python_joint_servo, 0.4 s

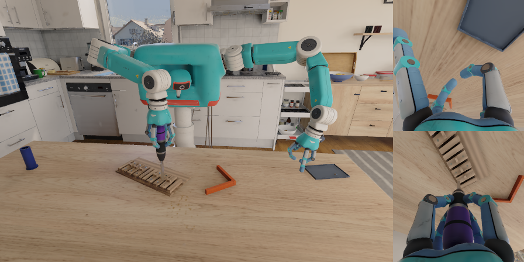R joints 100 15 -94 64 105 -75 -14, 496 17 203, 2 -3 -100, 17 98 -2, 29, tips 0 -21 123, 20 0 122, 0 22 122, -22 0 122. L joints 64 92 -111 89 -47 43 61, 325 546 57, 0 -29 -96, 17 94 -29, 13, tips 0 13 111, 96 0 109, 0 -13 111, -95 0 110. Torso joints 478. Base. Camera 1140 234 535, -91 -12 -40, -13 99 -2
right.servo_j([1.741, 0.255, -1.645, 1.120, 1.835, -1.309, -0.241])
right.gripper.move(0.029)
right.move_thumb(0.000, -0.021, 0.123)
right.move_index(0.020, 0.000, 0.122)
right.move_middle(0.000, 0.022, 0.122)
right.move_ring(-0.022, 0.000, 0.122)
left.servo_j([1.113, 1.611, -1.945, 1.550, -0.825, 0.745, 1.056])
left.gripper.move(0.013)
left.move_thumb(0.000, 0.013, 0.111)
left.move_index(0.096, 0.000, 0.109)
left.move_middle(0.000, -0.013, 0.111)
left.move_ring(-0.095, 0.000, 0.110)
torso.move(0.478)
base.move(0.000, 0.000, 0.000)

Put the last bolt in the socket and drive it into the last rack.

right.servo_j([1.743, 0.257, -1.644, 1.124, 1.836, -1.310, -0.240])
right.gripper.move(0.014)
right.move_thumb(-0.001, -0.004, 0.114)
right.move_index(-0.005, 0.010, 0.107)
right.move_middle(-0.004, -0.011, 0.101)
right.move_ring(0.010, 0.009, 0.101)
left.servo_j([1.153, 1.601, -2.018, 1.469, -0.828, 0.743, 1.539])
left.move_middle(0.000, -0.014, 0.111)
left.move_ring(-0.096, 0.000, 0.108)
base.move(0.000, 0.000, -0.001)
